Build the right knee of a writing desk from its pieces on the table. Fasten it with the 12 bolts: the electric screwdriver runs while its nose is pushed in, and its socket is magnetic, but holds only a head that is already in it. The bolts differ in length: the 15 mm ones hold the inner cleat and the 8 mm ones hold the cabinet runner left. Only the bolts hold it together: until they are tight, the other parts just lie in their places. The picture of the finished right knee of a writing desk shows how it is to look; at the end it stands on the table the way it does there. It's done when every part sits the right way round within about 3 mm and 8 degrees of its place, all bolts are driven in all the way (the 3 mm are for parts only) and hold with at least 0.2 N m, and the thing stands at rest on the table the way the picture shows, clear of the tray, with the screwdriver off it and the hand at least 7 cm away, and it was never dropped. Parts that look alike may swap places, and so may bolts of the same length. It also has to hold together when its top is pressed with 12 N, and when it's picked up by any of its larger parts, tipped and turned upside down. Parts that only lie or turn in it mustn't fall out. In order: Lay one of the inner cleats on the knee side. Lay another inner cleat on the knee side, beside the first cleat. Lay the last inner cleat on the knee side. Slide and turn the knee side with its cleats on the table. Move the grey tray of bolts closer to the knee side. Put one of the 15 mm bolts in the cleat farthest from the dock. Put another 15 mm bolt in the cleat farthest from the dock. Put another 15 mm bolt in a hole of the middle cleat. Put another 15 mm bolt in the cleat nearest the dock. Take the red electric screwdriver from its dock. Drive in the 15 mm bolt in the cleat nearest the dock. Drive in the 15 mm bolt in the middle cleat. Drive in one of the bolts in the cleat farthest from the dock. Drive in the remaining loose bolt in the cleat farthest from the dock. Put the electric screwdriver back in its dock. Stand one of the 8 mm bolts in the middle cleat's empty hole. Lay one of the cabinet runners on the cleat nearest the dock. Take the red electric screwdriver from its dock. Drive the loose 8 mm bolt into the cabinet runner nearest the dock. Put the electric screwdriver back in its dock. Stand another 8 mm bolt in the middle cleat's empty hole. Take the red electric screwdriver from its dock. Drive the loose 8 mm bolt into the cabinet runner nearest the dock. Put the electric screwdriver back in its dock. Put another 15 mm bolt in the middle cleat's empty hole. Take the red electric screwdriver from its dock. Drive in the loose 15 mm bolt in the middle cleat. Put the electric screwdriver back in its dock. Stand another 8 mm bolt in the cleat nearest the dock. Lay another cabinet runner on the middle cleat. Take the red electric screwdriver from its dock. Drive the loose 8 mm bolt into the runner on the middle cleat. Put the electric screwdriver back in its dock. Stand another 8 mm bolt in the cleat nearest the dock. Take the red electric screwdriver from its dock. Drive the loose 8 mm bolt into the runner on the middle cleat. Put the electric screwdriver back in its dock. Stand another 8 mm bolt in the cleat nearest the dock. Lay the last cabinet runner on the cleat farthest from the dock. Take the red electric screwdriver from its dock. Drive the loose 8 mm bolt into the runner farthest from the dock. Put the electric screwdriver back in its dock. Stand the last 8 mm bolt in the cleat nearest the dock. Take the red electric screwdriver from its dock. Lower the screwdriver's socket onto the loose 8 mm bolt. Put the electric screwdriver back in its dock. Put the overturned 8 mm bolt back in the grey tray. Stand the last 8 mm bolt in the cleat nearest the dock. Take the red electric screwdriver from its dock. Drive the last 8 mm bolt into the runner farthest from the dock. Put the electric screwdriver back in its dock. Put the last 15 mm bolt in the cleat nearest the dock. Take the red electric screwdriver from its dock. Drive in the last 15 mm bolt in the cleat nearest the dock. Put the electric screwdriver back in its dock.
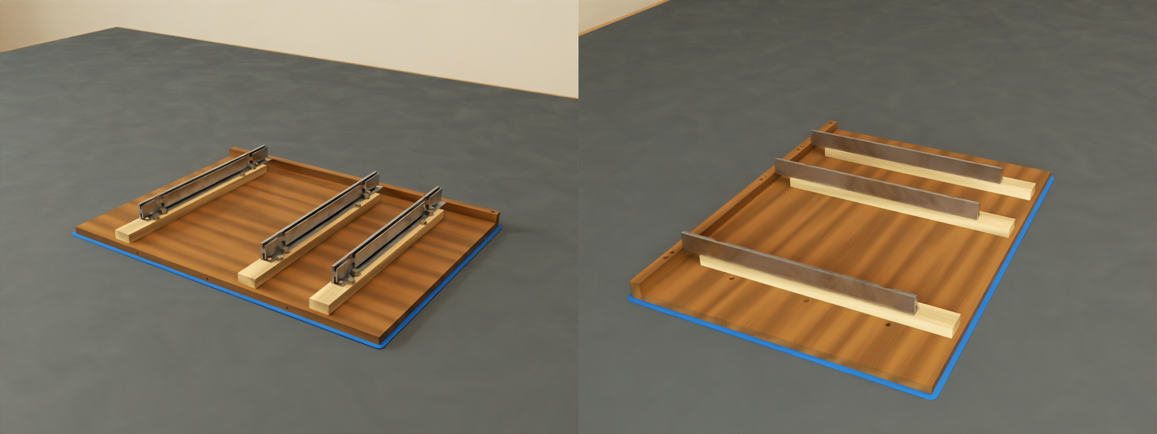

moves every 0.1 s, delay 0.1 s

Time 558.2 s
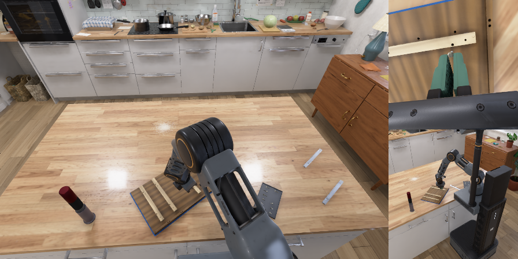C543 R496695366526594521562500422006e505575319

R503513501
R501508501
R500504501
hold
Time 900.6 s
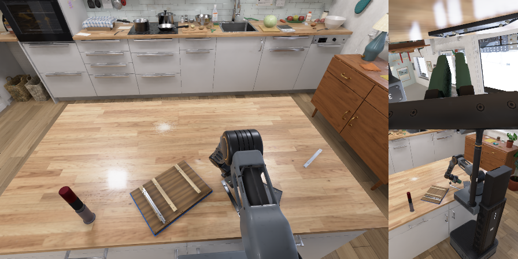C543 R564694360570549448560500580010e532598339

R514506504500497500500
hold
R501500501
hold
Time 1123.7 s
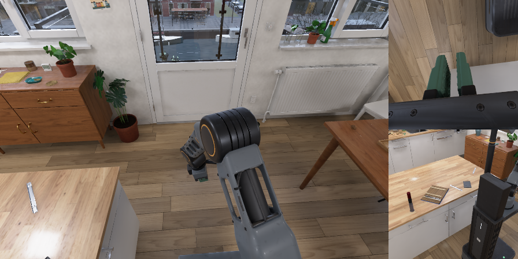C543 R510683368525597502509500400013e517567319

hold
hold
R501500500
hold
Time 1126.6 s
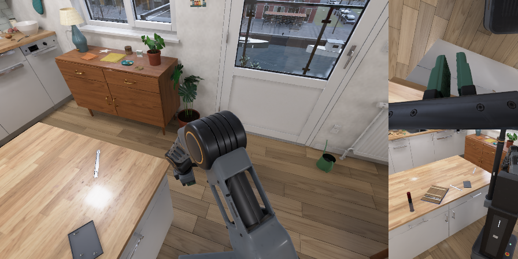C543 R496682364524597505521500402013e510567316

R494500498 B533503580
R496500499500499500500 B534503582
R497500499 B534503584
R497500499500499500500 B534503585
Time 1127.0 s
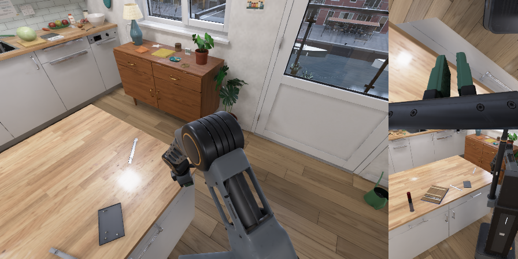C543 R494682363524597506523500403013e508567315

R498500499 B534503583
B534503583
B534503583
R501500500 B532503580
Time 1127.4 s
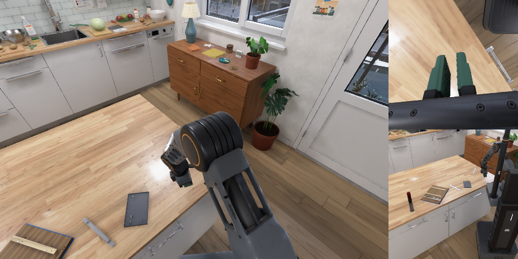C543 R493683362524597506524500403013e508567315

R503500501500501500500 B531503577
R504499502 B531503574
R504500502500501500500 B530503572
R504500502500501500500 B528503569
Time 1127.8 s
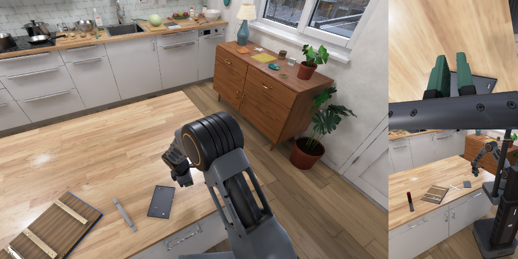C543 R494682363524597506523500403013e508567316

R505500502500502500500 B526503564
R507499502 B525502559
R508500503500502500500 B523502555
R508500503500502500500 B521502551
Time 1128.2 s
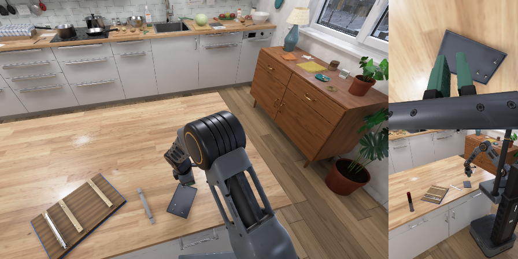C543 R496682364524597505521500402013e510567316

R508500502500502500500 B518502546
R509500503500502500500 B516502540
R510500504500503500500 B514502533
R510500503500503500500 B511501527
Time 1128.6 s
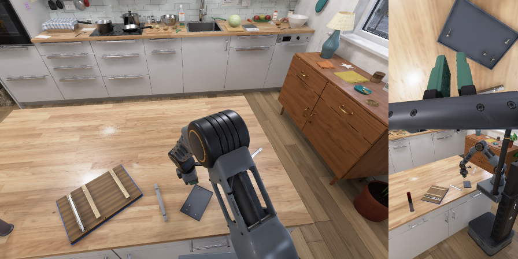C543 R500683365524597504518500402013e512567317

R511500503500503500500 B509501522
R511499503501502500500 B506501516
R511499503501502500500 B503501511
R511500503500503500500
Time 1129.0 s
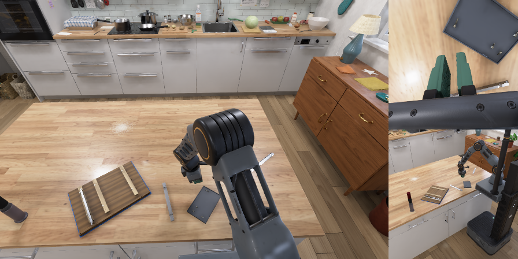C543 R505683367524597504514500401013e514567318

R510500503
R507500502500502500500
R504500501
R502500500
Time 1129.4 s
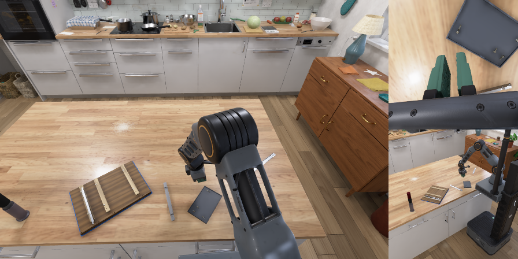C543 R509683368524597503510500401013e516567319

R502500500
hold
R501500501
hold
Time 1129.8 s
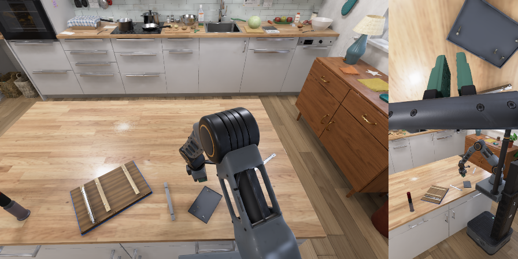C543 R509683368525597503510500400013e517567319

R501500500
R500500500 B500500500
hold
hold
hold
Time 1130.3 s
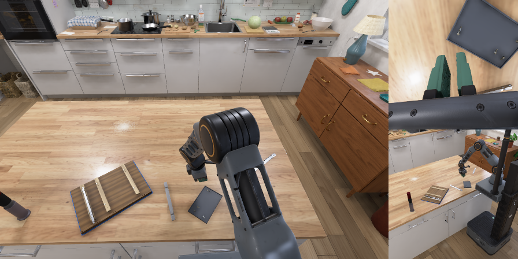C543 R510683368525597503510500400013e517567319

R503500501500500500528
R511501504
R521503508499501500500
R533504514497500501500
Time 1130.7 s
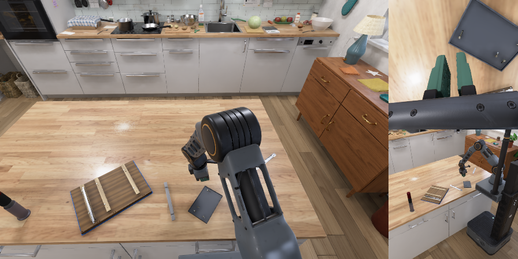C543 R513683369525597503510500400013e518567320

R541504518495498502500
R544503519494495503500
R545503518493492504500
R545503518494490505500
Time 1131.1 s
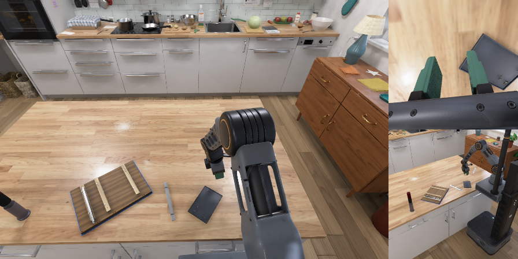C543 R530685377521598496514493401041e527570325

R546505518495488507500
R545504518496486507500
R545503519497485507500
R544503519499485508500
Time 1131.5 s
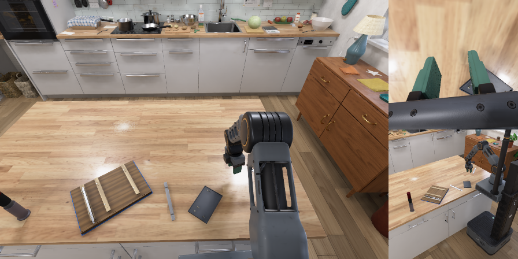C543 R550686385512599491534488407041e540575330

R544504519501486507500
R545504521502486506500
R544503521503488505500
R543503519504490504500
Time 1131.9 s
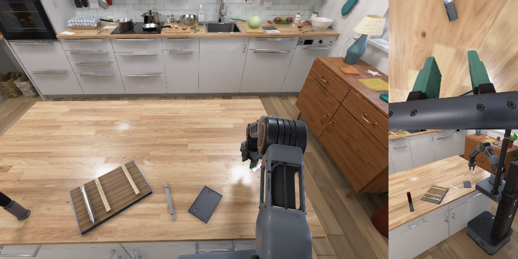C543 R569688394503600494554493416041e553583333

R537502515505493502500
R526503510504497501500
R516503505
R507501502
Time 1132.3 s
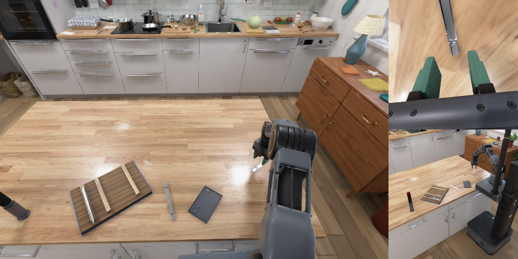C543 R583689400499600500560500420041e562590334

hold
hold
R500500500
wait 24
R502502501500500500480
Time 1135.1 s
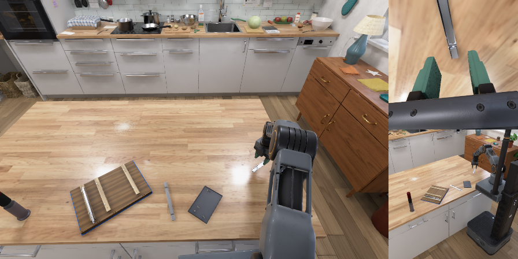C543 R584689400500600500560500420041e563591334

R505508503
R510515505
R513522508
R513525508
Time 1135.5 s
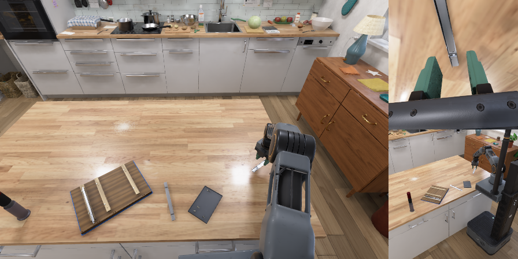C543 R587693401500600500560500420037e564596335

R508525505
R503519501
R501513500
R501507500
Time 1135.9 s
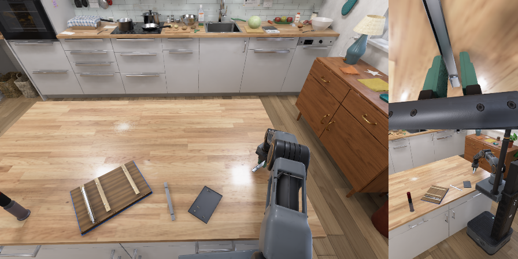C543 R590703403500600500560500420021e566607336

R500503500
hold
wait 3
R500501501
R499501502
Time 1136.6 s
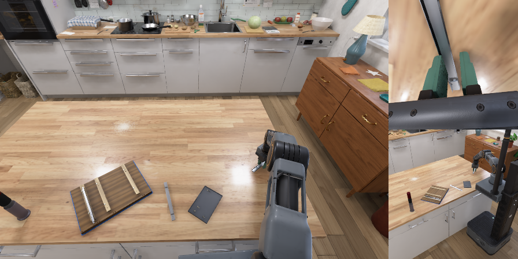C543 R591704403500600500560500420021e566609337

R498501502
R498502502
R498502502
R499502502
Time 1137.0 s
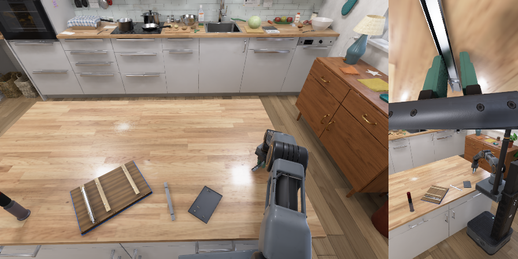C543 R590704404500600500560500420021e566609337

R499502502
R499503502
R499503502
R499502502
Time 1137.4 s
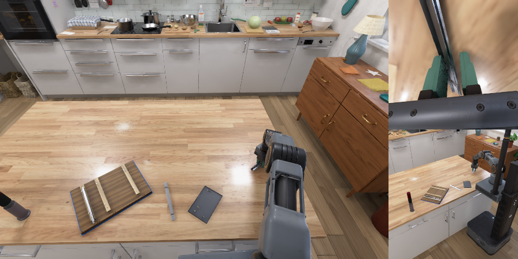C543 R590705405500600500560500420021e566611337

R499501502
R499502501
R499501501
R499498502
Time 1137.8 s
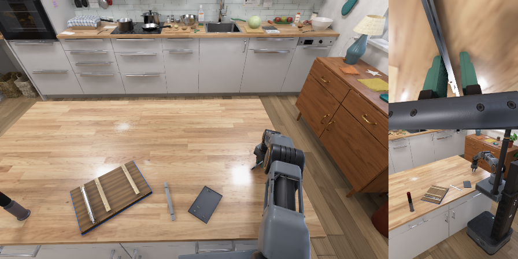C543 R589706406500600500560500420021e565613337

R498497503
R498498503
hold
hold
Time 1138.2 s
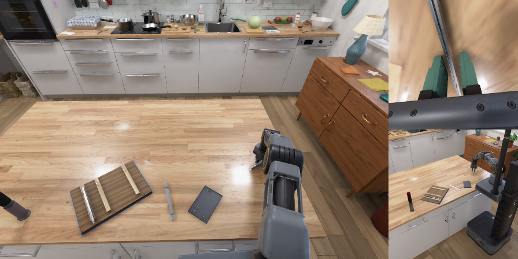C543 R588706407500600500560500420021e565613337

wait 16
R499500500500500500479
hold
R500499500
hold
